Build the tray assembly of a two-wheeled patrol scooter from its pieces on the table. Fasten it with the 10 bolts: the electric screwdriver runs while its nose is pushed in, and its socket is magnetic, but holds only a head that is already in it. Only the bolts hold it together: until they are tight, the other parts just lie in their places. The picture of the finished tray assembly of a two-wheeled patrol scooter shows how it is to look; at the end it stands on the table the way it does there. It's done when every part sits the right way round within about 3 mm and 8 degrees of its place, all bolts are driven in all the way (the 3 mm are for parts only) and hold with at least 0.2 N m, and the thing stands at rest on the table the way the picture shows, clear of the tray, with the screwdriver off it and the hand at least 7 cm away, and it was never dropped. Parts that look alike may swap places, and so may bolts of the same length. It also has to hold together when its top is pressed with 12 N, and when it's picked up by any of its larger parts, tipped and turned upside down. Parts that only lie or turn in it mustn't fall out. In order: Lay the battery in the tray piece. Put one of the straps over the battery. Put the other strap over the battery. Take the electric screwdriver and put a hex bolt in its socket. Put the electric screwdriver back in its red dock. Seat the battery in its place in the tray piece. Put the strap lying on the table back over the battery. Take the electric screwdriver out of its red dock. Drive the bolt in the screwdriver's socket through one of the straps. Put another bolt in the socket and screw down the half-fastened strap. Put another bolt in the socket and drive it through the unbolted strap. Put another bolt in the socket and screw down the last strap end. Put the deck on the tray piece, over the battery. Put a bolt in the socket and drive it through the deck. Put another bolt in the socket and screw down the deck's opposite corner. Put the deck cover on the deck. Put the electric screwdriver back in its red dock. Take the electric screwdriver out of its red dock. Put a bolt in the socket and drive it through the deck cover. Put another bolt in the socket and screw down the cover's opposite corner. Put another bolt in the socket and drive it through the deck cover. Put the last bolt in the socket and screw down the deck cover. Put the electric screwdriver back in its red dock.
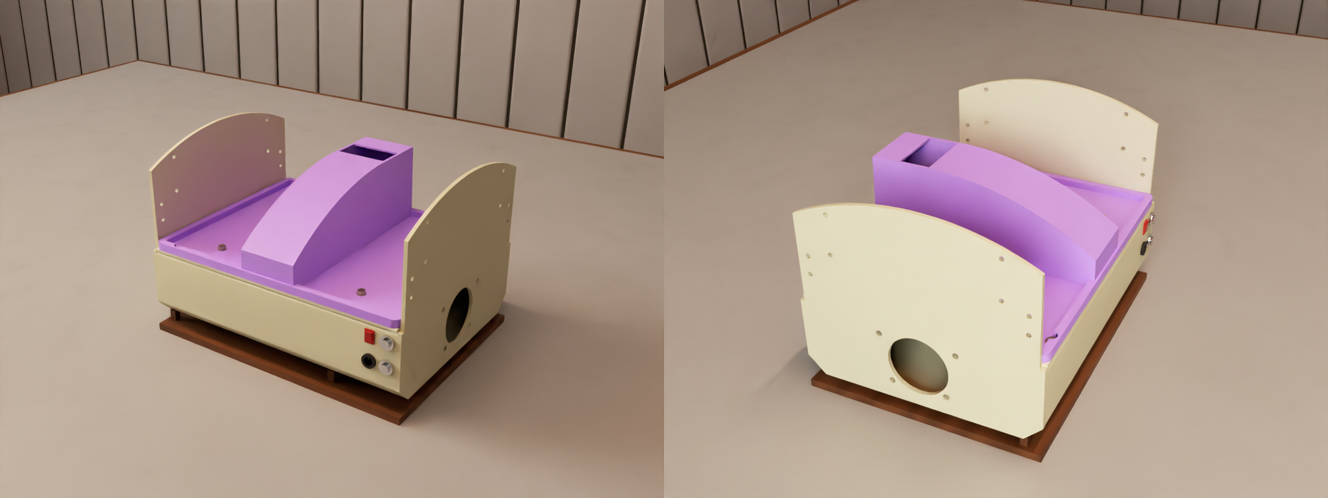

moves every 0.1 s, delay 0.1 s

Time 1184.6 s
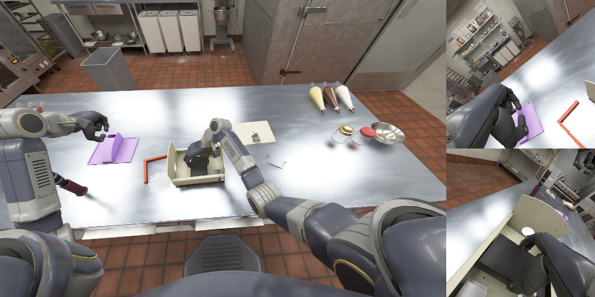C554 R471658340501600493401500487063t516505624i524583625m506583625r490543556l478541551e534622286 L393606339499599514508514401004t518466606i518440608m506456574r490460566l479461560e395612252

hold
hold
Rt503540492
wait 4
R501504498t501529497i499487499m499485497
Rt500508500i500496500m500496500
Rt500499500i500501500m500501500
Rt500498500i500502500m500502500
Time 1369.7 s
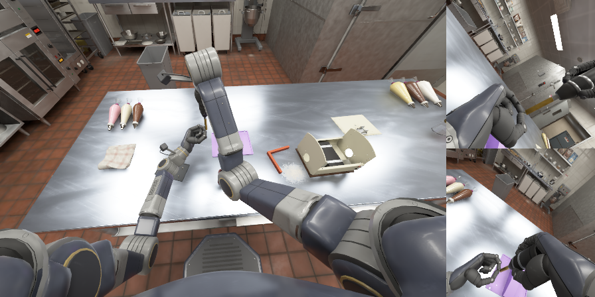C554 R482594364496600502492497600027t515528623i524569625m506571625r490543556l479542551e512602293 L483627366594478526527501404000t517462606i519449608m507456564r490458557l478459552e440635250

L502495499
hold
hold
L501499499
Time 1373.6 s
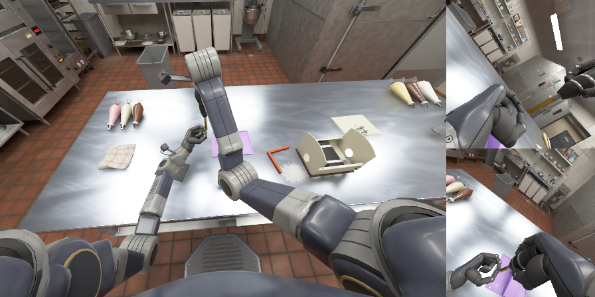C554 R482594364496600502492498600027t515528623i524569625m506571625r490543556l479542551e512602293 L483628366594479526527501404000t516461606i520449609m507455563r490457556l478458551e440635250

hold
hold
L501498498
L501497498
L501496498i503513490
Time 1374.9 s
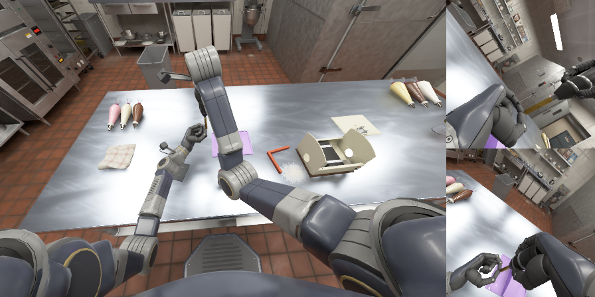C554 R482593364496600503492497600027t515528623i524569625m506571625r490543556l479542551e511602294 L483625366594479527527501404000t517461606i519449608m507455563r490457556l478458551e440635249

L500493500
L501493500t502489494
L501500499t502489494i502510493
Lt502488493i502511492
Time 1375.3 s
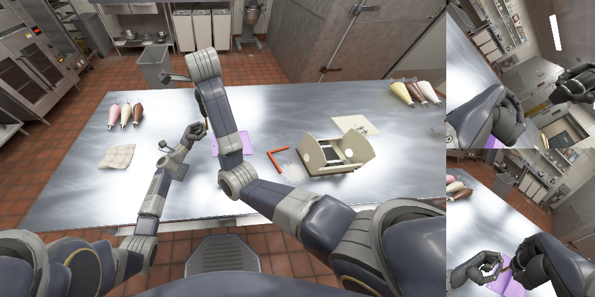C554 R482594364497600502492498600027t515528623i524569625m506571625r490543556l479542551e512602293 L483622366594478526527502404000t517459605i520451607m507455563r490457556l478458551e440635250

L501502498
L501504499t502488493i502511492
L501505499e496499502
L501505499
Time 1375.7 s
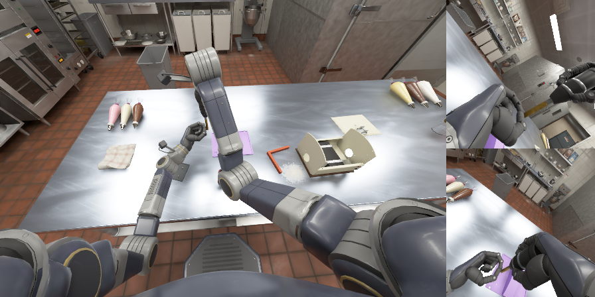C554 R482594364496600502492498600027t515528623i524569625m506571625r490543556l479542551e512602293 L483624366594479526527501404000t517459605i520451607m507455563r490457556l478458551e440635250

L500504500
L501501499
hold
hold
hold
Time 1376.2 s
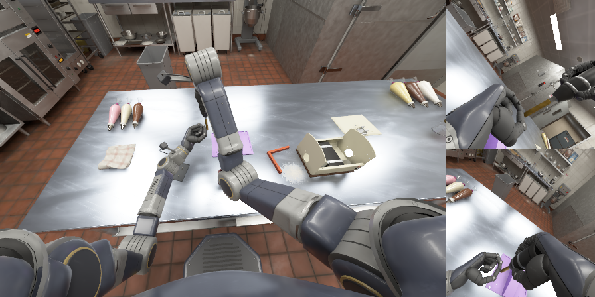C554 R482594364496600502492498600027t515528623i524569625m506571625r490543556l479542551e512602293 L483626366594479526527501404000t517459605i520451607m507455563r490457556l478458551e439635250

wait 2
L501504499t502491495i502508494
L500511498t501494497i501506496
L500512498t501495498i501505497
L502509498t501496498i501504497
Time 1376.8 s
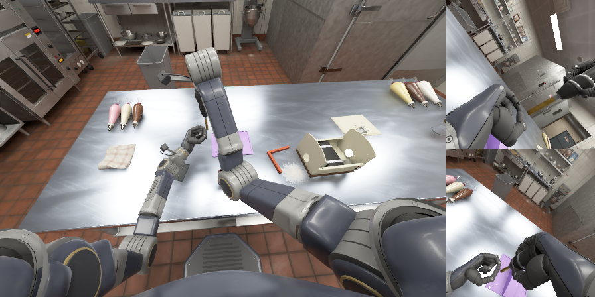C554 R482594364496600502492498600027t515528623i524569625m506571625r490543556l479542551e512602293 L483629366594479526527501404000t517459605i520451607m507455563r490457556l478458551e440635250

L502505499t501497499i501503498
Lt501498499
Li500502498m500501501r500500501l500501501
Lm500501502
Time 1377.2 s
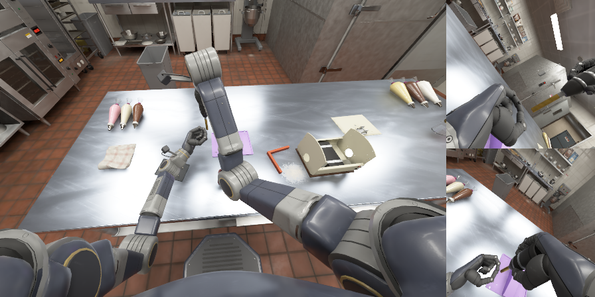C554 R482594364496600502492498600027t515528623i524569625m506571625r490543556l479542551e512602293 L483631366594479526527501404000t517460605i520450608m507455563r490457556l478458551e440635250

Lt501498500m500501502r500501502l501501502
Li500502499m500500502r500501502
Lt500499500m499500502
Lr500500501l500500501
Lm500500502r500500501
Ll500501501
hold
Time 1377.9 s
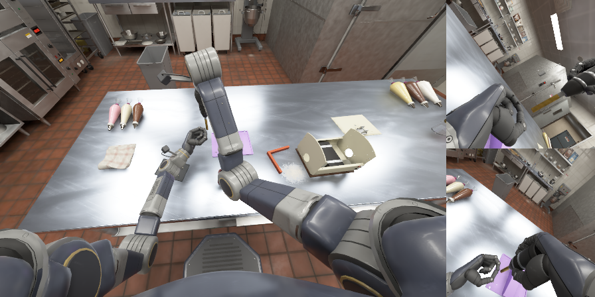C554 R482594364496600502492498600027t515528623i524569625m506571625r490543556l479542551e512602293 L483631366594479526527501404000t517460606i519449608m507456568r490458560l478460554e440635250

Lm500500501r500500501
hold
hold
Ll500500501
hold
hold
hold
Ll501500500
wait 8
R508497502 L497501498498501506500
R518495506502500500500 L491504499496502514500
R528493510503500500500 L486506499495503522500
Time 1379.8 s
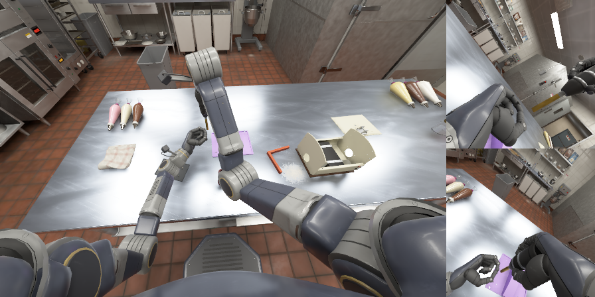C554 R484594365496600502491497600027t515528623i524569625m506571625r490543556l479542551e513603294 L482632366596486526526501403000t517460606i519449608m507456568r490458560l479460555e438635250

R535492514503500499500 L483508500494503529500
R537491515504500499500 L480510501493503533500t501500500i500501499m500500502r500501501l500500501
R537491514505500499500 L480511502493504534500t501502500i500497499m500501503r500502503l500500502
R537491512504500499500 L481511502493504534500t500503501i499494500m500501504r500501505
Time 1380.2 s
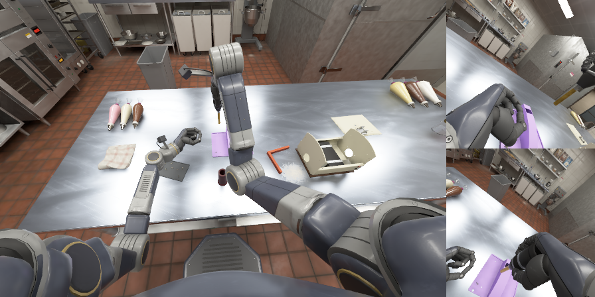C554 R499591371497600508491492599027t515528623i524569625m506571625r490543556l479542551e519603298 L473638366593530520521502402000t517460606i519449608m507456569r490459561l479460555e431633253

R537492511504500499500 L482511501494503534500t500502501i499496500m500501504l500500502e478489518
R531493509 L482511501495503534500t500505501i499494501m499500502r500500502l500500502
R524495507503501500500 L482512501495503534500i499495500m499500502r500500501
R514496504 L484513502495504534500m500499502l500500501
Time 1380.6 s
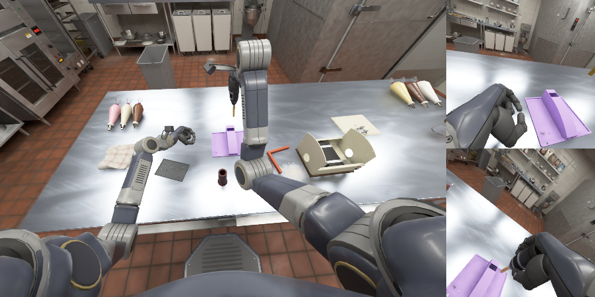C554 R513588377498599513491487599027t515528623i524569625m506571625r490543556l479542551e525604301 L464645367566574511515502401000t518464607i518442608m506457573r490460565l479460558e422628260

L484514502496504533500
Rt503530488 L486512501497503528500l500501501
L489508500499502522500e494491513
L494504500500501513500
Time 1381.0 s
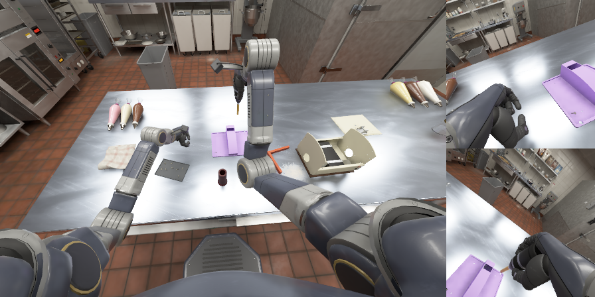C554 R515588378498599514492486599027t515528623i524569625m506571625r490543556l479542551e525604301 L456652367527596504509501400003t518466607i518439608m507456575r490460566l478461559e419623267

L497501499500500505500
hold
L501499499
hold
hold
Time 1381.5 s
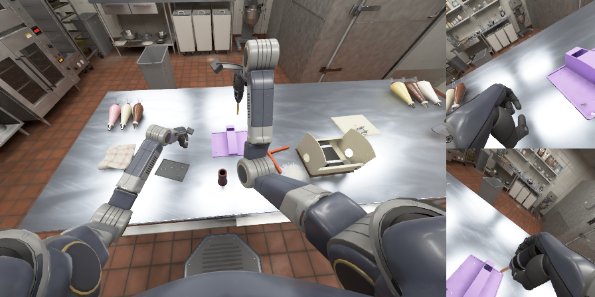C554 R515588378499599514492486599027t515528623i524569625m506571625r490543556l479542551e525604301 L454653367519598504509502400003t518466607i518439608m507456575r490460566l478461559e419623268

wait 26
Rt504530488
hold
hold
Rt502530488
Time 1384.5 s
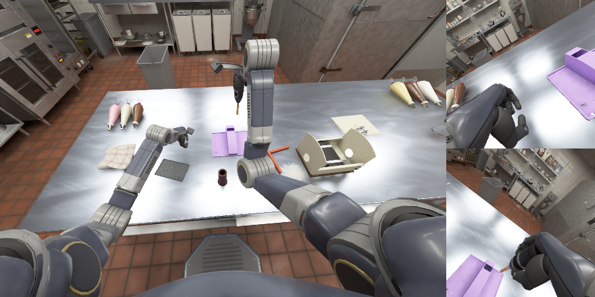C554 R515588378499599514492486599027t517528623i524569625m506571625r490543556l479542551e525604301 L454653367519598504509502400003t518466607i518439608m507456575r490460566l478461559e419623268

hold
hold
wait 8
Rt501530488
hold
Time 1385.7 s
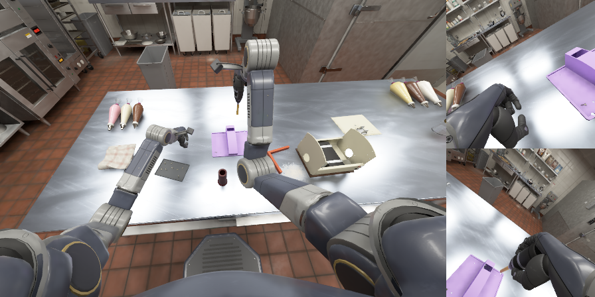C554 R515588378499599514492486599027t516528623i524569625m506571625r490543556l479542551e525604301 L454653367519598504509502400003t518466607i518439608m507456575r490460566l478461559e419623268

hold
hold
hold
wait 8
R508500499 L508502499500503500500
